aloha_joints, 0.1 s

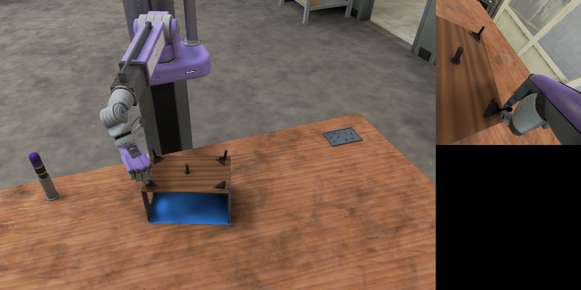R joints 23 86 107 29 -59 -57, 695 -179 193, 4 -4 -100, 92 40 2, 0, tips 15 41 121, 17 57 121, 7 33 70, -8 28 64, -17 31 57. Torso joints 695. Base. Camera 1567 -169 1031, -74 20 -64, 29 96 -3
[0.400, 1.498, 0.107, 0.509, -1.024, -0.993, 0.00, 0.015, 0.041, 0.121, 0.017, 0.057, 0.121, 0.007, 0.033, 0.070, -0.008, 0.028, 0.064, -0.017, 0.031, 0.057, 0.695, 0.000, 0.000, 0.000]

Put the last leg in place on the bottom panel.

[0.401, 1.494, 0.106, 0.510, -1.021, -0.997, 0.00, 0.017, 0.052, 0.116, 0.018, 0.047, 0.118, 0.007, 0.033, 0.070, -0.008, 0.028, 0.063, -0.016, 0.031, 0.057, 0.695, 0.000, 0.000, 0.000]
